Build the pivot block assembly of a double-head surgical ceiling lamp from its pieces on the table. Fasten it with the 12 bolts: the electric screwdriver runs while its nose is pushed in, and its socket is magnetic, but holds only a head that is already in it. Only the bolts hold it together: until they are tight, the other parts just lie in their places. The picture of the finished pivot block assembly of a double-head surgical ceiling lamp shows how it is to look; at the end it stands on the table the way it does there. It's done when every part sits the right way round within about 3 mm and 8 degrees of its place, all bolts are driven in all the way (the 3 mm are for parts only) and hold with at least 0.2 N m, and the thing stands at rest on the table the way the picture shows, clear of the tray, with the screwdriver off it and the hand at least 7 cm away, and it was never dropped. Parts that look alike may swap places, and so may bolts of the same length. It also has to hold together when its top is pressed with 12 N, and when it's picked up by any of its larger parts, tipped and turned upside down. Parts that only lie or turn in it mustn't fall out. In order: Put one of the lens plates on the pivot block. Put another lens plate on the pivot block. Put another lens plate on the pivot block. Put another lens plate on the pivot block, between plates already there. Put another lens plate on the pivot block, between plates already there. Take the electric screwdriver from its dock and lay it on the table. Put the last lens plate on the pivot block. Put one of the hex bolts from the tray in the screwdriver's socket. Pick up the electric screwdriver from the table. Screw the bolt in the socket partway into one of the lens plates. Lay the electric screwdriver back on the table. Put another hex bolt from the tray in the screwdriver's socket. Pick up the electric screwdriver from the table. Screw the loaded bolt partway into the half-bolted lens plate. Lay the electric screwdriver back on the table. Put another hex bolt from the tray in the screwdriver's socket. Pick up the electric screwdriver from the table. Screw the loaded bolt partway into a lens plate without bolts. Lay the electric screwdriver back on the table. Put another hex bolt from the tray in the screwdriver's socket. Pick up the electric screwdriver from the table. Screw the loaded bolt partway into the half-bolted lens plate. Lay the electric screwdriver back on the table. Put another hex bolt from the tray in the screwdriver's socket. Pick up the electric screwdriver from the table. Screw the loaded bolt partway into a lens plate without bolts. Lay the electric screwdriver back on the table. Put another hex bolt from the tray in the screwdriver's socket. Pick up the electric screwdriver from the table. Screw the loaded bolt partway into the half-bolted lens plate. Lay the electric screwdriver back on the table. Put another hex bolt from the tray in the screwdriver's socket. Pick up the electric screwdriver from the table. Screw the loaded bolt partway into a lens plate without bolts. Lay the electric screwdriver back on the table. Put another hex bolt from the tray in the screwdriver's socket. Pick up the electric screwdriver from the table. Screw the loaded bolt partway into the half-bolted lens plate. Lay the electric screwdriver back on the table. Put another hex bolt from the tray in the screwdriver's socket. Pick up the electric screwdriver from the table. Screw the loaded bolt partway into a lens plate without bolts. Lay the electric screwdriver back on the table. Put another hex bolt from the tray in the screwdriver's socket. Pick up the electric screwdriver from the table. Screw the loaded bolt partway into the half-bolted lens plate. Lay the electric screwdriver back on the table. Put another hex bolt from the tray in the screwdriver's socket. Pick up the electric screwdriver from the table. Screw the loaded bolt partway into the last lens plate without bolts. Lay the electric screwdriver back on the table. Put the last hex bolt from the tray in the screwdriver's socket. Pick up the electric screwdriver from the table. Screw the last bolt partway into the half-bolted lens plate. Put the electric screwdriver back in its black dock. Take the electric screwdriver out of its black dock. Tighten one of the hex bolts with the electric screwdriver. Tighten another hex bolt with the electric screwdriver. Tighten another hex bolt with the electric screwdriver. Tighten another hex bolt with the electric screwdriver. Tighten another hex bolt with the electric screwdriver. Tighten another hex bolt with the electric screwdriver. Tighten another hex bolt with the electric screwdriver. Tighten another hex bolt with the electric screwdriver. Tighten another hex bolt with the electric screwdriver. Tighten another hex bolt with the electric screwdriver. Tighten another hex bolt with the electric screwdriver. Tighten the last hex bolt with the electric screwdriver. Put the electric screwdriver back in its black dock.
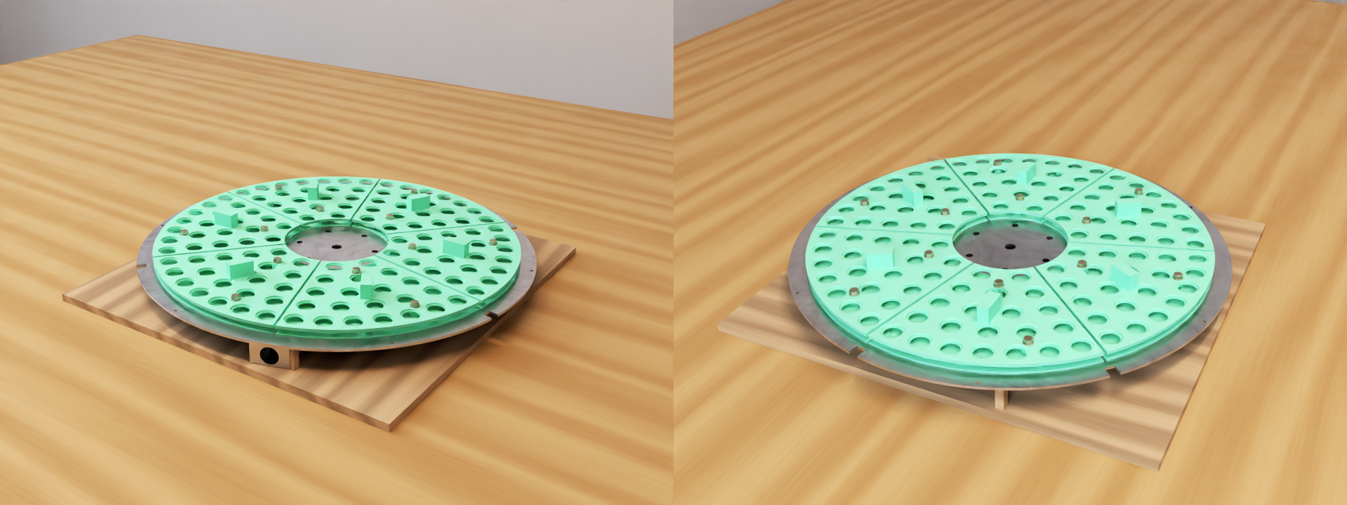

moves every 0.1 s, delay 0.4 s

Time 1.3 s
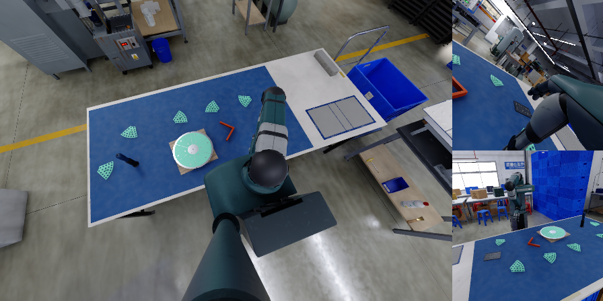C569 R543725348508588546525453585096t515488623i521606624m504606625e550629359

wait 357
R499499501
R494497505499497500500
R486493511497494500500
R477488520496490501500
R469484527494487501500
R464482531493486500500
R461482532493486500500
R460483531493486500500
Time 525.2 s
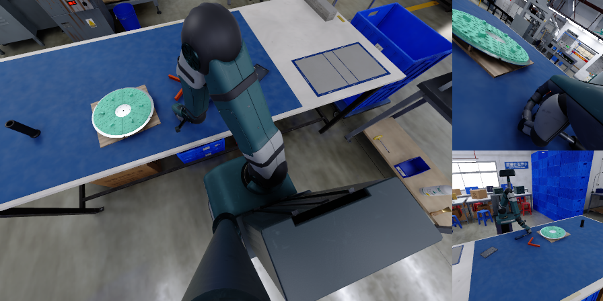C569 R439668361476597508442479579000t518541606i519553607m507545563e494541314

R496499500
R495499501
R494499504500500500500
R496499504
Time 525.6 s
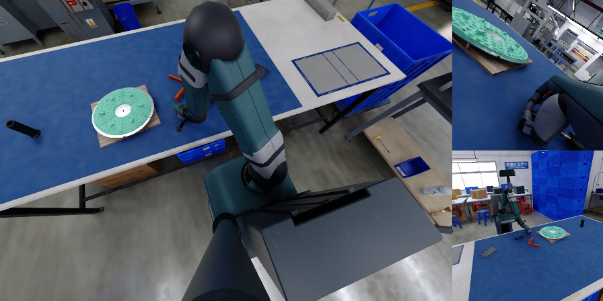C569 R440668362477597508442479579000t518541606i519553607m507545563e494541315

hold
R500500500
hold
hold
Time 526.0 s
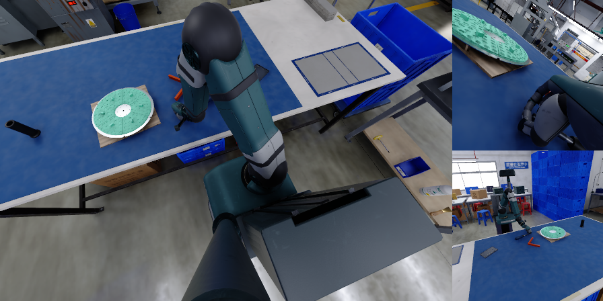C569 R438668363476597508442479579000t518541606i519553607m507545563e494542315

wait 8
R501500501502500501500
R502500501504500503500
R503500501504500503500
R503501501502500501500
hold
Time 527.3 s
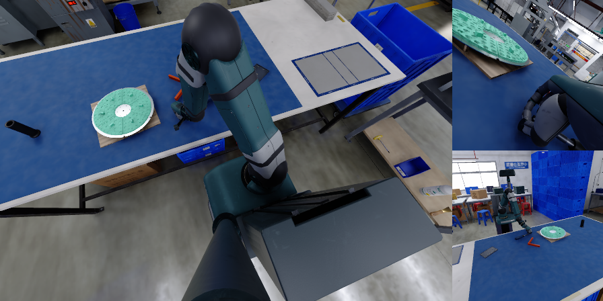C569 R438668364476597508442479579000t518541606i519553607m507545563e494542315

hold
R501500501497501497500
R501500502492501494500
R500500502489502492500
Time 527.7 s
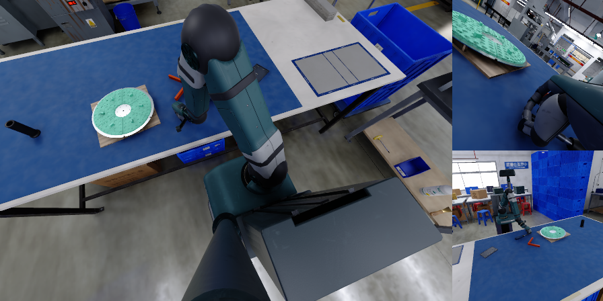C569 R438668364474596512443474578000t518541606i519553607m507545563e493543316

R500499502487502490500
R500499502487502489500
R500500501487503489500
R500500501487503490500
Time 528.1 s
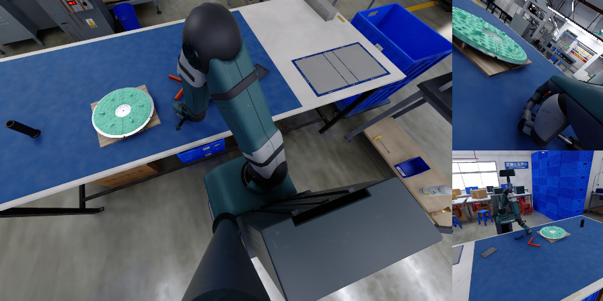C569 R439668364478597508442481579000t518541606i519553607m507545563e494542315

R500500501488502490500
R500500501490501491500
R500500501493501494500
R500499501
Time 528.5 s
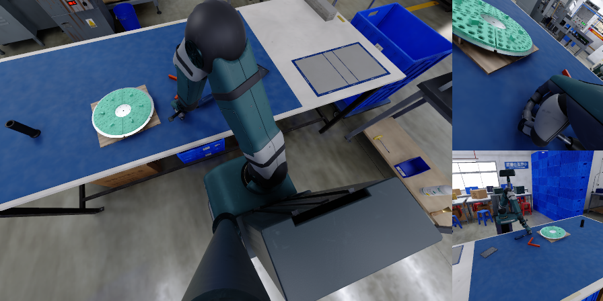C569 R439668364492599489444504583000t518541606i519553607m507545563e495541314

R501499500501500501500
hold
R501500500503500502500
R500500500502500502500
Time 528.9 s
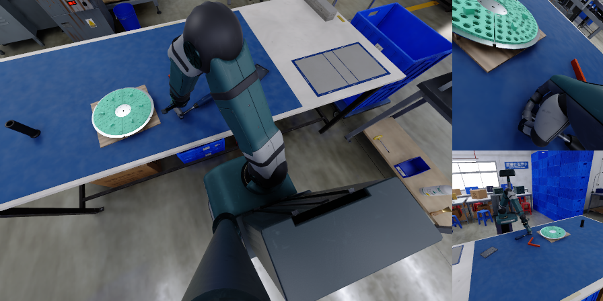C569 R440668364504597475448523582000t518541606i519553607m507545563e494542315

R499500499
R497500499
R496500498
R497500498500499500500
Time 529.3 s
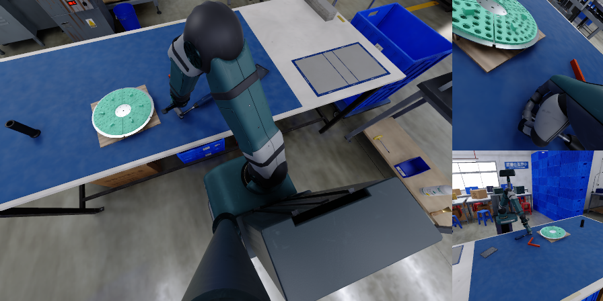C569 R440668364502597477447521582000t518541606i519553607m507545563e495541315

R498499498
R498499498
Ri501494496
hold
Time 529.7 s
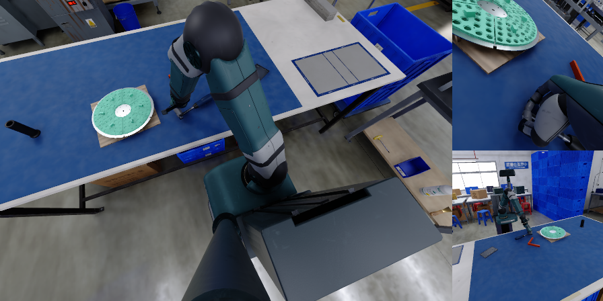C569 R439668364501597478447520583000t517541606i519553607m507545563e494541315

hold
hold
hold
hold
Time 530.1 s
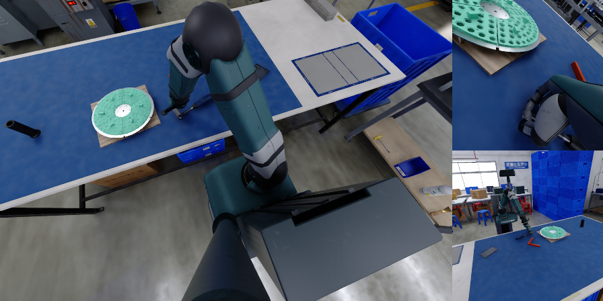C569 R438668363501597478446520582000t517541606i519553607m507545563e494541315

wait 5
Rt502506497
hold
hold
hold
Rt501503498i501497498
R500500501t499500500i500501500
Rt500497500i500502500
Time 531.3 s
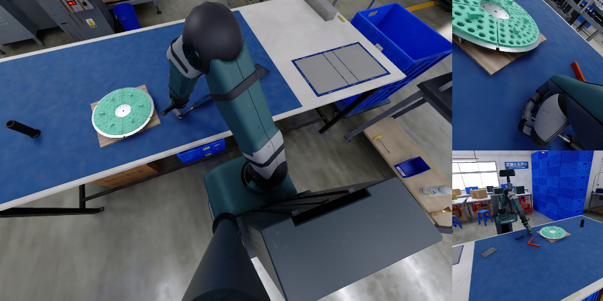C569 R438668363501597478446520582000t518541606i519553607m507545563e494541315

Rt499496500i499504500
Rt500496500i499504500m500500501
Rm500499505
Ri500502500m500499506
Rt500499500m500500506
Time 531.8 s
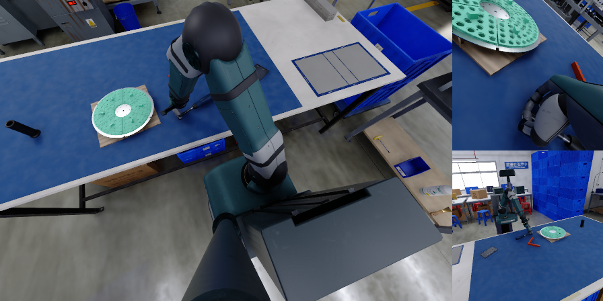C569 R438668363501597478446520582000t518540606i519554607m507545563e494541315

R500500499m500500503
R498500498m500500502
R496499498500499500500m500500502
R495498497
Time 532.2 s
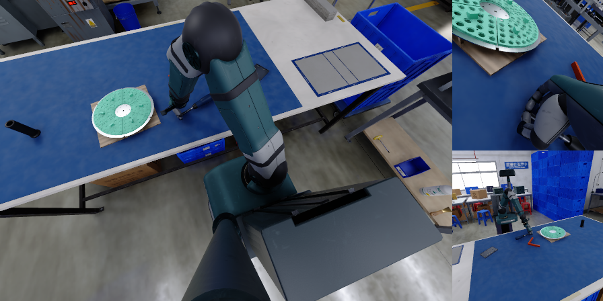C569 R438668363501597478446520582000t517537606i518558607m507544567e494541315

R495495496500499500500m500500502
R495491496500499500500m499500502
R496487498500499500500
R498484499m500500502
